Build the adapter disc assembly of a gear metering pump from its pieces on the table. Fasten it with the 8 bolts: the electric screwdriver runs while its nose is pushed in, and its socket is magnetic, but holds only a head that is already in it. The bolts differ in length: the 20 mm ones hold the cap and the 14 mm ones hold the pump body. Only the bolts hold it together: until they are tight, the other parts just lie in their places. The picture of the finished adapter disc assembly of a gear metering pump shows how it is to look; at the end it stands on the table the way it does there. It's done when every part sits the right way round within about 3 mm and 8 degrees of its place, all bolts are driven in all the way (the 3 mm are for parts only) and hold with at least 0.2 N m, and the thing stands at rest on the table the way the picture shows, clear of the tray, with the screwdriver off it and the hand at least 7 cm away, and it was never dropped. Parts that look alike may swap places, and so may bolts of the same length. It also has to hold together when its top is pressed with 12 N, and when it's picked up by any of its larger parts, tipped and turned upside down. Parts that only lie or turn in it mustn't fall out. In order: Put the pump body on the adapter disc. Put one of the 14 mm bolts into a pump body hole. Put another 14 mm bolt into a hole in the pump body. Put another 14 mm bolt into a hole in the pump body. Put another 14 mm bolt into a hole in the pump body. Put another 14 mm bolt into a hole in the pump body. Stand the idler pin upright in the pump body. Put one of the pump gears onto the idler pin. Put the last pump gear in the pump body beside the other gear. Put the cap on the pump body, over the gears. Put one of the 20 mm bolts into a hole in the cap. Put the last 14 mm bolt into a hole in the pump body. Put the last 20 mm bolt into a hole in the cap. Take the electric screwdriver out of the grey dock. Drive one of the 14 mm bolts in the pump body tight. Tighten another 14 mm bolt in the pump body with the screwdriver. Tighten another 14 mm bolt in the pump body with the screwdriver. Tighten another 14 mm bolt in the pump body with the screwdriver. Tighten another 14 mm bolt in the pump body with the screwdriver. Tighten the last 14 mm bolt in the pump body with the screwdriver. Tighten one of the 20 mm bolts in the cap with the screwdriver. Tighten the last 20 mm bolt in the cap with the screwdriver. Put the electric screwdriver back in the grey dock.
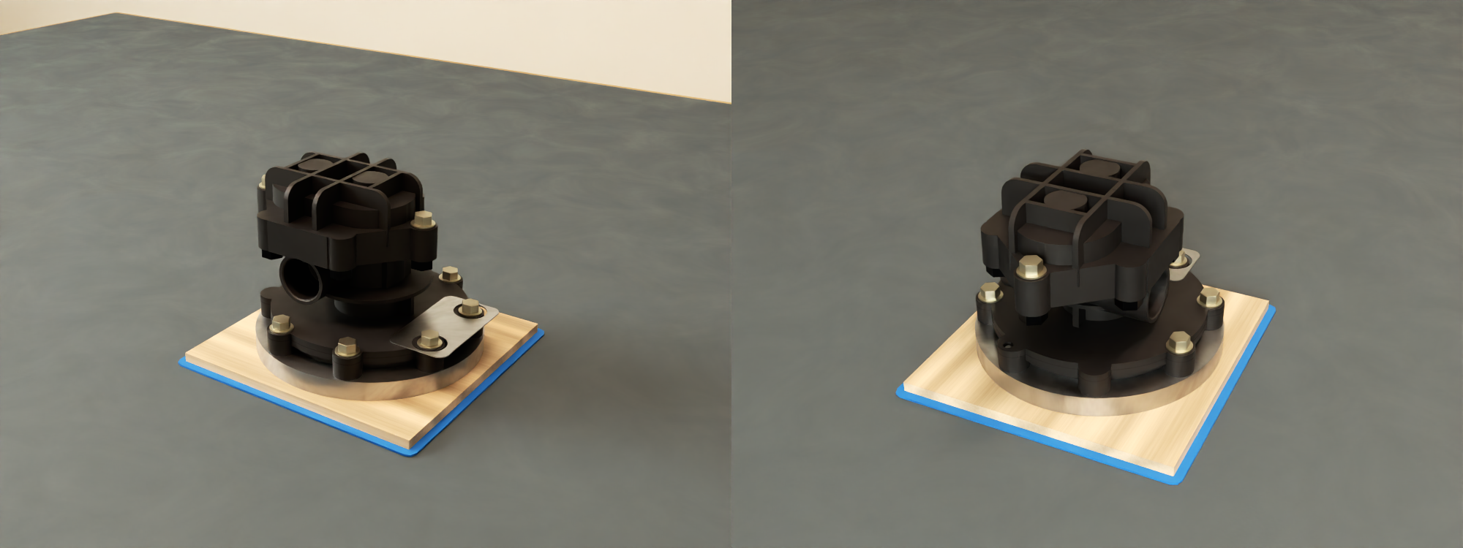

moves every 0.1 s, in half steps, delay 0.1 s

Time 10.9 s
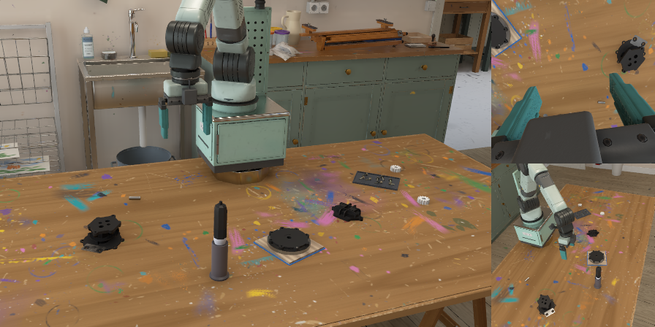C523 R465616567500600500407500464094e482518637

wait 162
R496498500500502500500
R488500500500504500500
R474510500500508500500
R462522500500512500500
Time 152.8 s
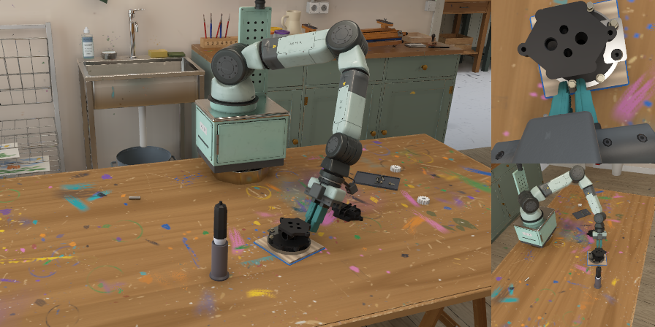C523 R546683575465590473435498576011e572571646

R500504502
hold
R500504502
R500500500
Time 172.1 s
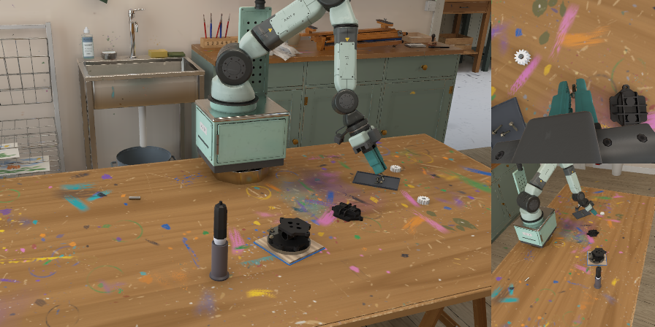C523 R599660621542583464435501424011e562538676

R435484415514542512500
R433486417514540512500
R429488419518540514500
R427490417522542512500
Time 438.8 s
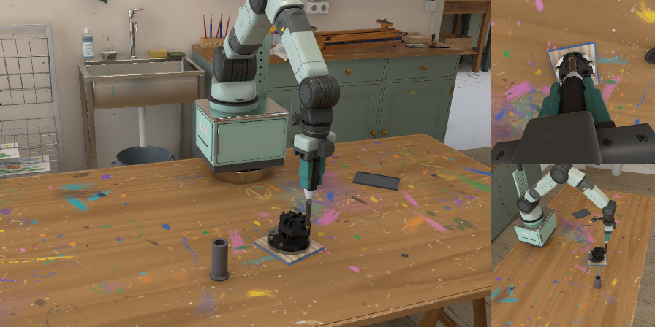C523 R542643558500600500424500435031e515536618

hold
hold
hold
R498508500
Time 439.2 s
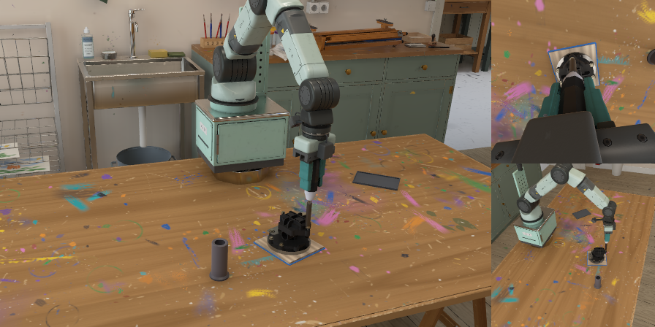C523 R542643558500600500424500435031e515537618

hold
hold
R498506500
R498506500
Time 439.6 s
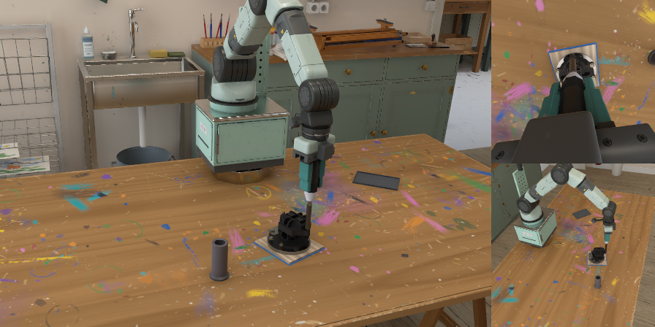C523 R542644558501600500424500435031e515537618

hold
R498506500
hold
R498508500
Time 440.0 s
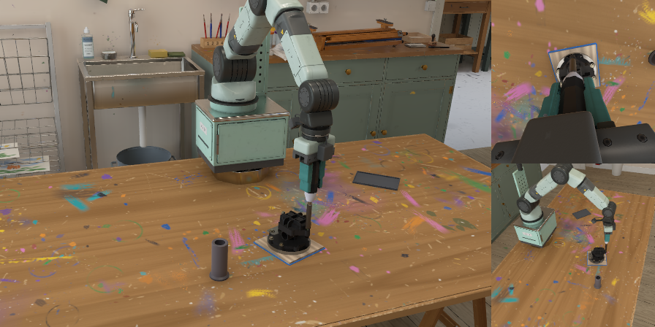C523 R542644558501600500424500435031e515537618

hold
R498506500
R498506502
hold
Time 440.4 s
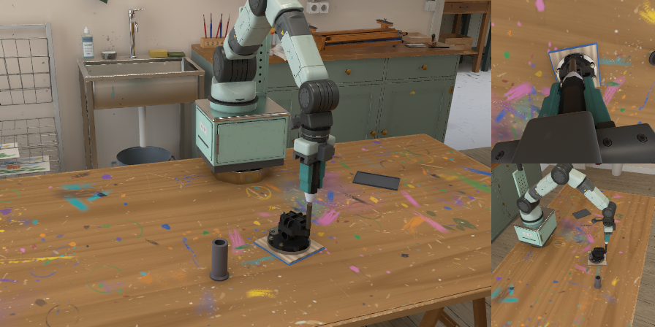C523 R542644558501600500424501435031e515537618

R498508500
R498508500
hold
hold
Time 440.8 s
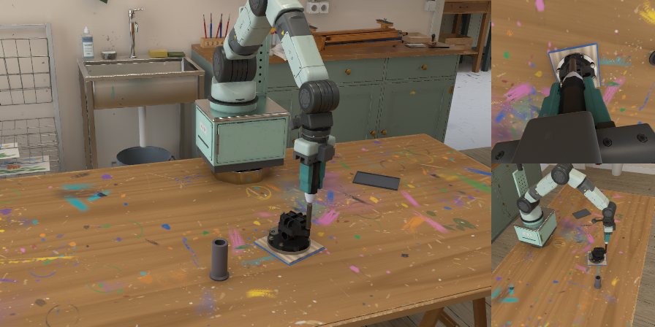C523 R542645558500600500424500435031e515537617

hold
R498508500
hold
hold
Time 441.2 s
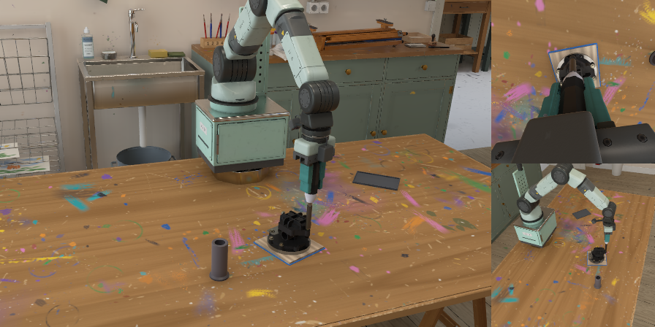C523 R542645558500600500424500435031e515538617

R498508500
hold
hold
hold
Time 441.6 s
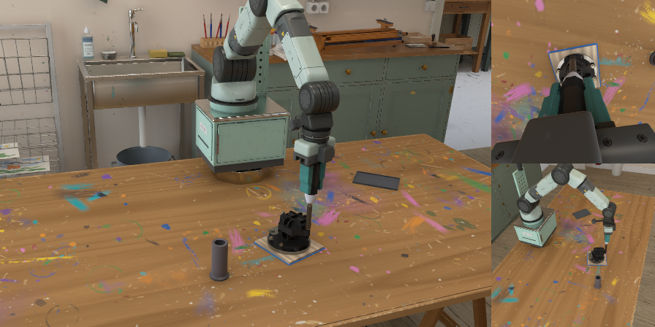C523 R543645558500600500424500435031e515538617

R498508500
hold
hold
R498508500
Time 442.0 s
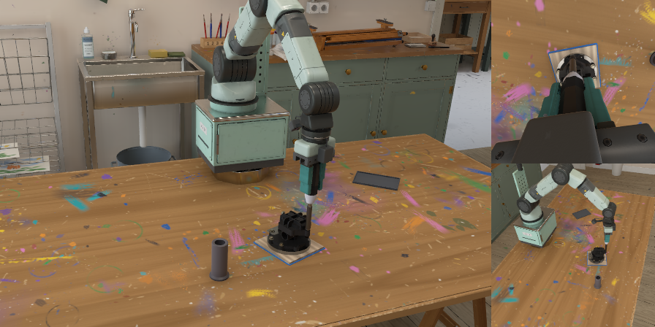C523 R543645558500600500424500435031e515538617

hold
hold
hold
R498508500
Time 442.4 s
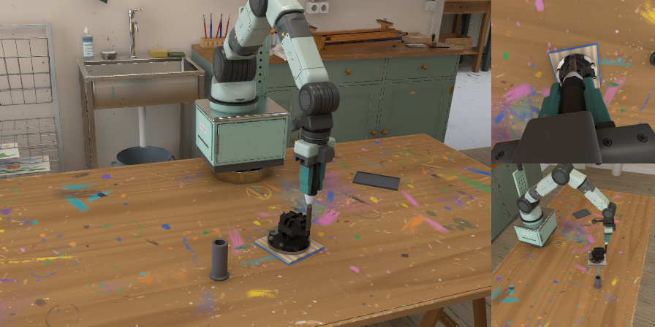C523 R543646558500600500424500435031e515538617

hold
hold
hold
R498506500
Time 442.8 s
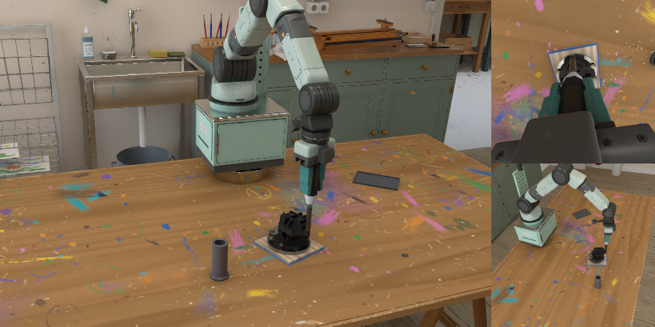C523 R543646558500600500425500434031e515538617

hold
hold
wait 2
R498504500
R498500500
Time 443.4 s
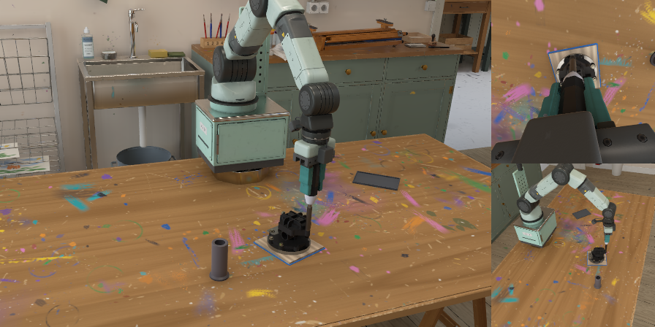C523 R543646558500600500424500435031e515538617

R498490502
R498480502
R494470508
R486468518
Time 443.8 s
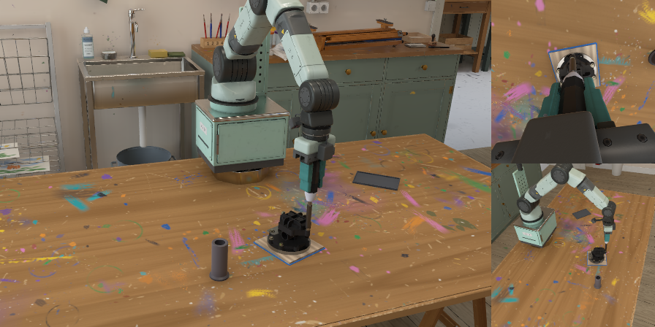C523 R542642559500600500424500435031e515536619

R478478530
R470486538
R464492546
R462496546
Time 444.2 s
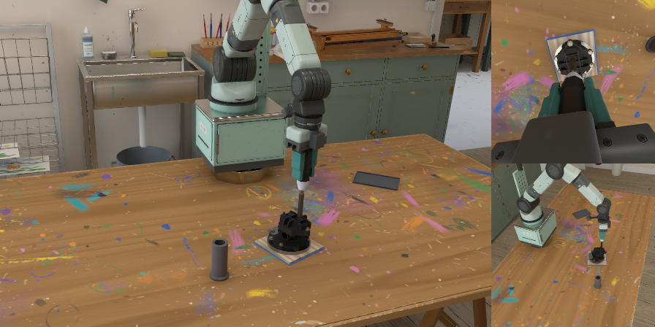C523 R536639567500600499424499435031e511529625

R464498544
R468498538
R476498528
R486498518
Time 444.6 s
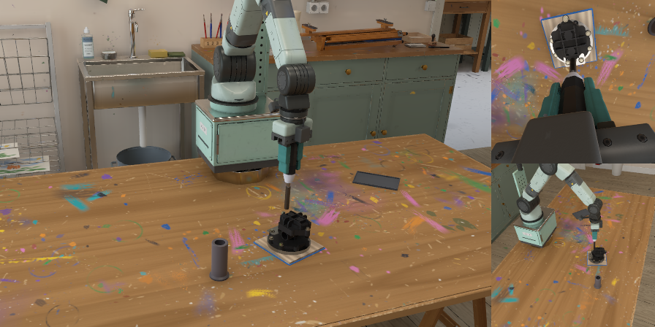C523 R529639575500600499424499435031e507524630

R494498510
R498498502
hold
hold
hold
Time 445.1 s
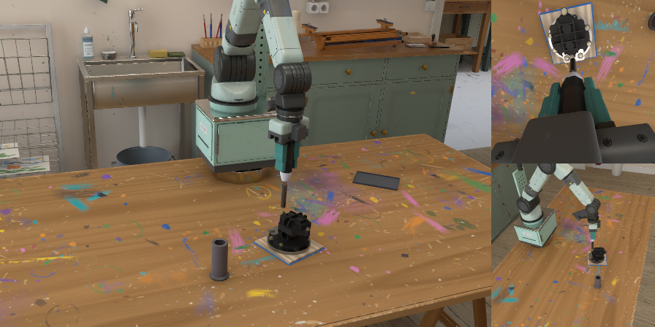C523 R528639576500600500424499435031e507524630

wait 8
R500502500
R502510502
R502514502
R502514500
R500512500
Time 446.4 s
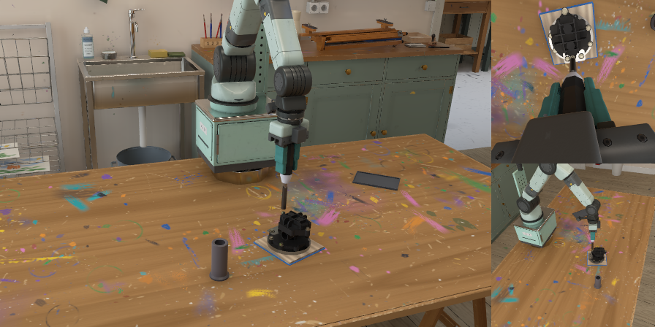C523 R528641576500600500424499435031e507525629

R500510500
R500508500
R500510500
hold
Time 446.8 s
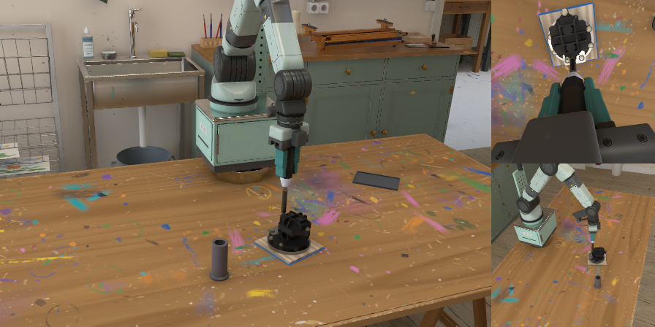C523 R528643576500600499424499435031e508525628

hold
hold
hold
R500506502
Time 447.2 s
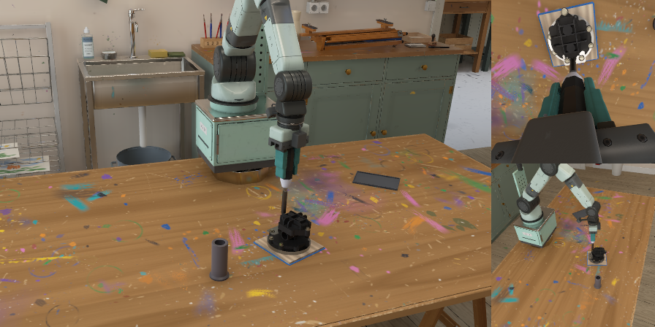C523 R528644576499600500424499435031e508526628

R500508502
hold
R498506500
hold
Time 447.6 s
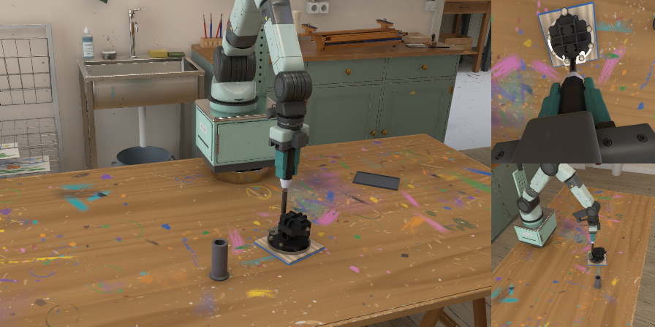C523 R528644576499600499424499435031e508526628

R500506500
R500508500
hold
hold
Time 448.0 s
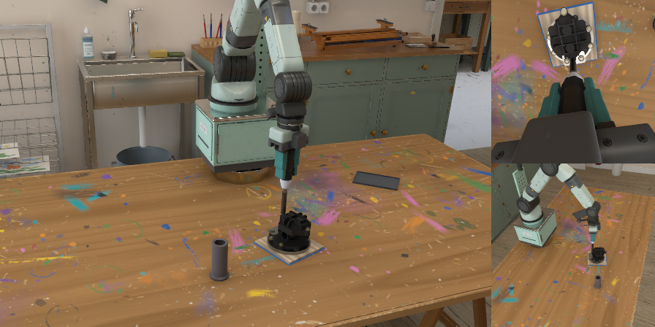C523 R528644576499600500424499435031e508526628

R500506500
hold
R500508500
hold
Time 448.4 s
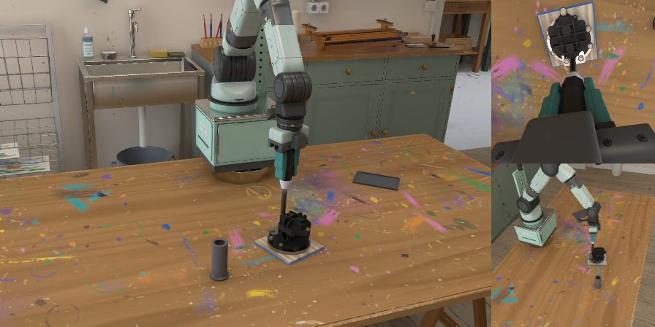C523 R528645576499600500424499435031e508526627

hold
hold
hold
R500508500
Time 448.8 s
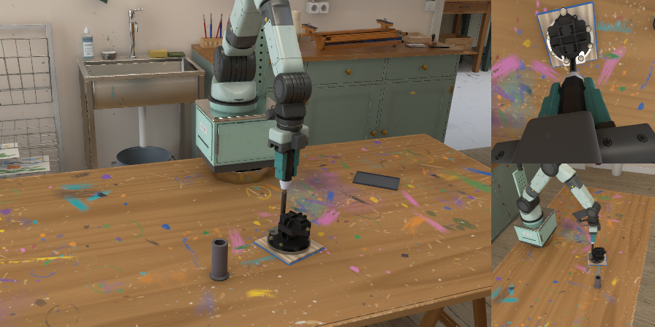C523 R528645576499600500424499435031e508526627

hold
hold
hold
hold
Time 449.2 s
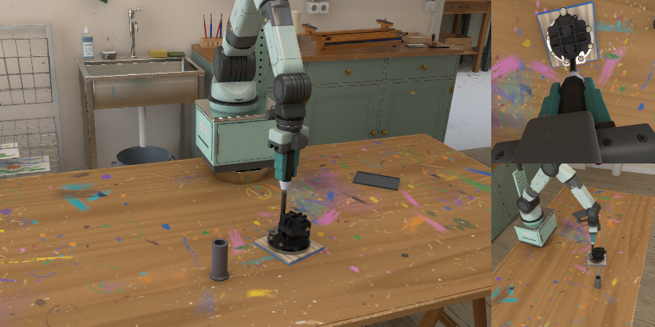C523 R528645575499600500424499435031e508526627

R500508500
hold
hold
hold
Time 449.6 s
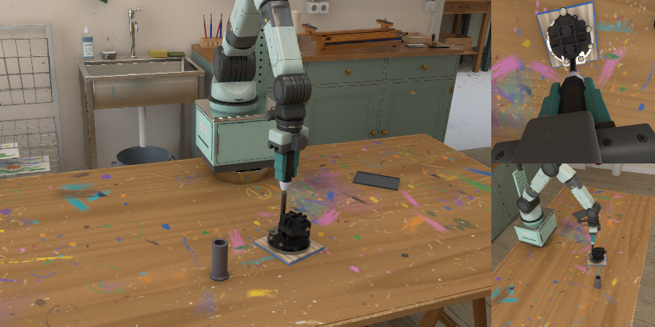C523 R528645575499600500424499435031e508527627

R500506502
hold
R500506500
R500508500
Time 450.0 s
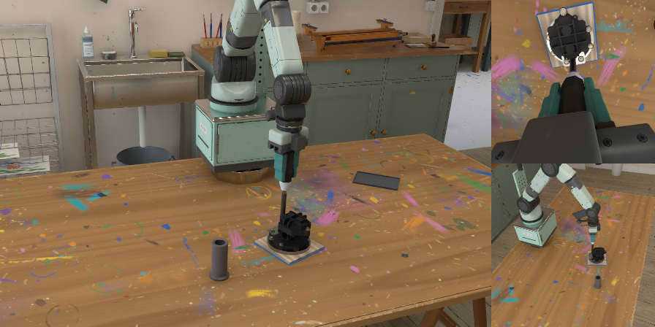C523 R528646576499600500424499435031e508527627

hold
hold
hold
hold
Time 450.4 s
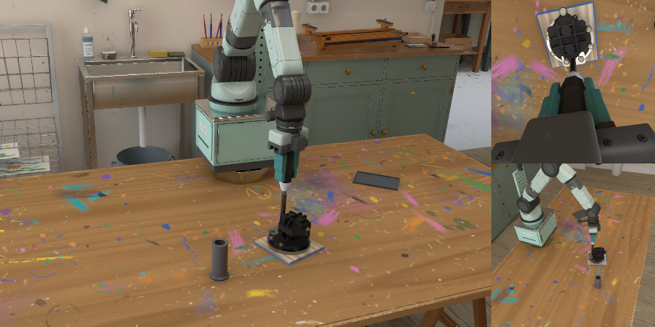C523 R528646576499600500424499435031e508527627

hold
hold
hold
hold
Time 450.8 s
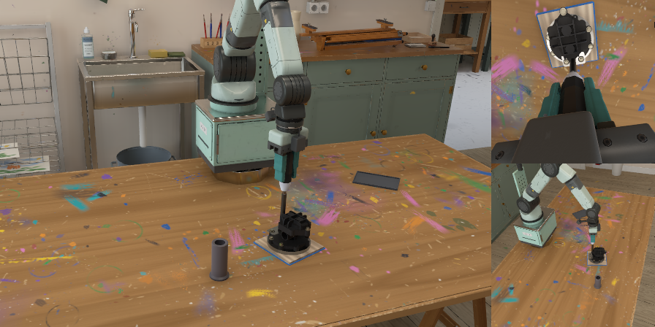C523 R528646576499600500424499435031e508527627

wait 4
R500504500
R500498500
R500490500
R496480494
R488466484500502500500
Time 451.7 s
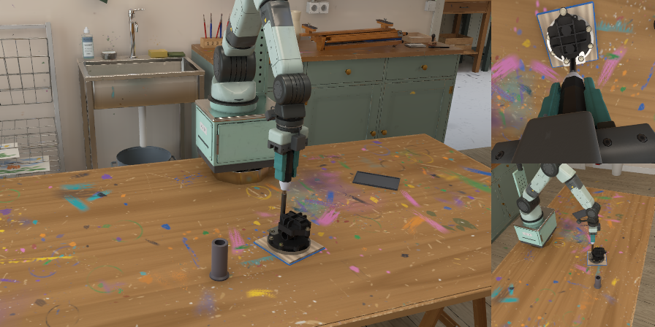C523 R528645576500600500424499435031e507526627

R474458466500508500500
R464458454500510500500
R453464440500514500500
R441472427500518500500
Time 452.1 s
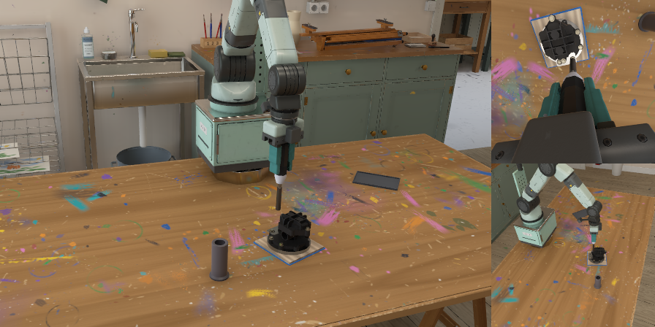C523 R522636567500600500420500440031e503526627

R433480425500518500500
R429486423498518500500
R429492421498518500500
R425498419500520500500
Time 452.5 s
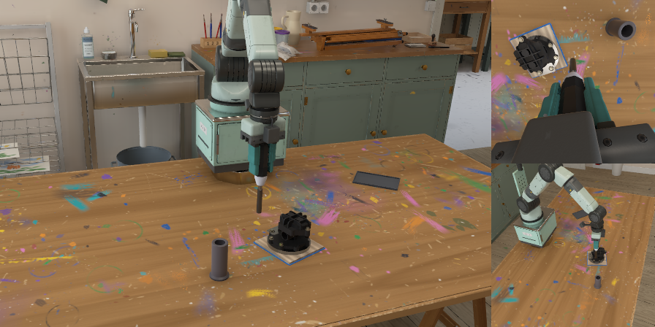C523 R507633551500600500413500451031e497532618

R429504427500518500500
R435510437500516500500
R446514449498512500500
R462516466498508500500
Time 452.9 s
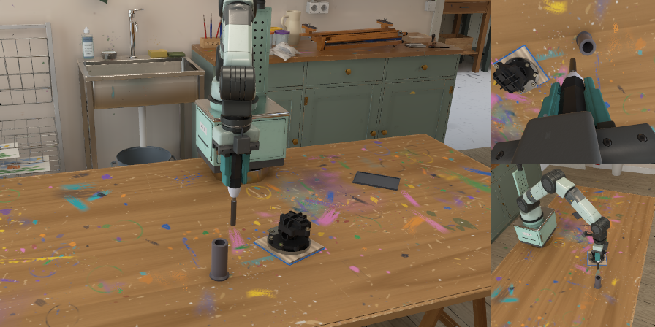C523 R492634536500600501407500463031e492543609

R478512480500506500500
R490508490
hold
R500500500498500500500
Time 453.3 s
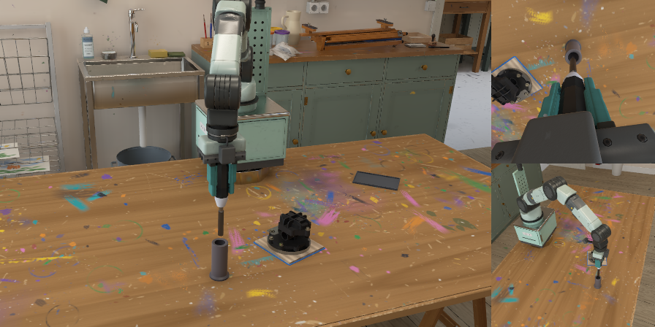C523 R488637532500600500406500466031e490546607

R500498500
hold
hold
hold
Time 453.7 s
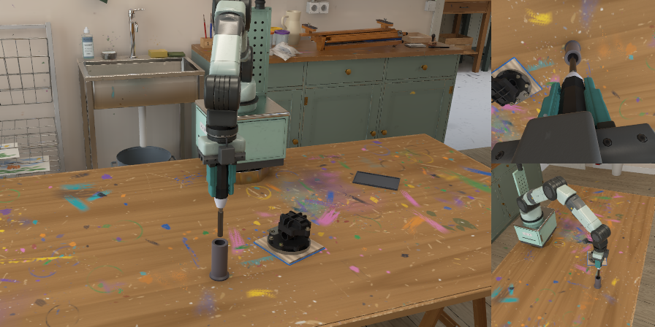C523 R488637532500600500406500466031e490546607

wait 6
R500502500
R500508500
R502520500
R502532500
R500546502
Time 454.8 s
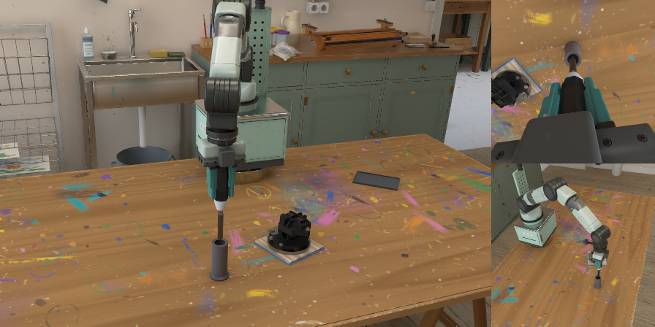C523 R488640532500600500406500466031e490548606

R500554502
R500556500
R500558500
R500548500
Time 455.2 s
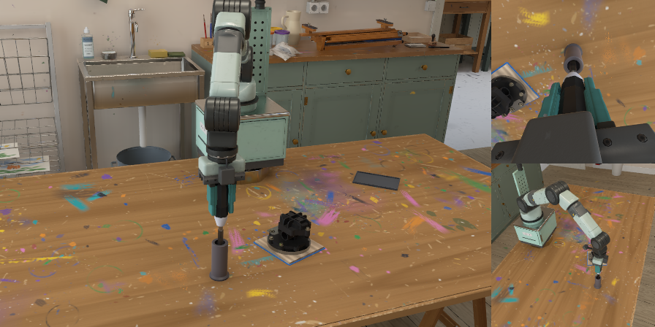C523 R488652532500600500406500466031e490554602

R500534502
R500524502
R500518500
R500514500
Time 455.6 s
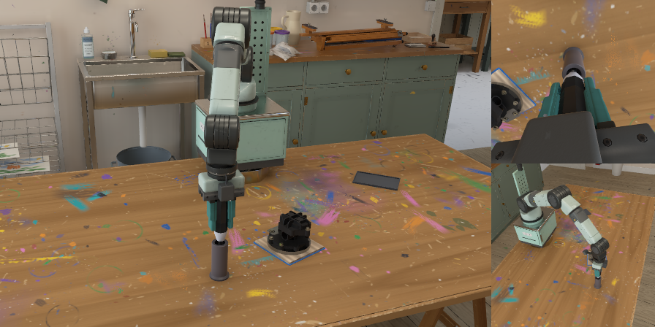C523 R488660532500600500406500466031e490557601

R500514500
R500510500
R500508500
hold
